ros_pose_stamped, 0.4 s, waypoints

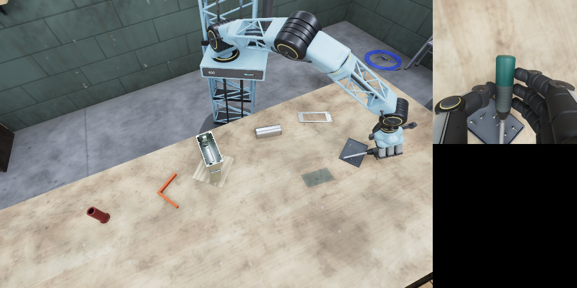R 435 809 71, -8 33 -94, 97 25 0, 25, tips 0 -26 176, 30 22 178, 0 22 178, -30 22 178. Base. Camera 1110 251 970, -53 -20 -82, -21 97 -10
pose: {position: {x: 0.4347, y: 0.8087, z: 0.0706}, orientation: {x: -0.602, y: -0.779, z: -0.108, w: 0.137}}
gripper: {position: 0.0251}
thumb: {thumb_x: 0.0000, thumb_y: -0.0262, thumb_z: 0.1757}
index: {index_x: 0.0303, index_y: 0.0224, index_z: 0.1782}
middle: {middle_x: 0.0000, middle_y: 0.0223, middle_z: 0.1782}
ring: {ring_x: -0.0303, ring_y: 0.0224, ring_z: 0.1778}
base: {forward: 0.0000, left: 0.0000, turn_left: 0.000}

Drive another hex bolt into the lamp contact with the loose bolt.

pose: {position: {x: 0.4457, y: 0.8087, z: 0.0715}, orientation: {x: -0.631, y: -0.755, z: -0.116, w: 0.134}}
gripper: {position: 0.0104}
thumb: {thumb_x: 0.0000, thumb_y: -0.0019, thumb_z: 0.1665}
index: {index_x: 0.0303, index_y: 0.0088, index_z: 0.1739}
middle: {middle_x: 0.0000, middle_y: 0.0077, middle_z: 0.1733}
ring: {ring_x: -0.0303, ring_y: 0.0093, ring_z: 0.1736}
base: {forward: -0.0001, left: 0.0000, turn_left: 0.001}
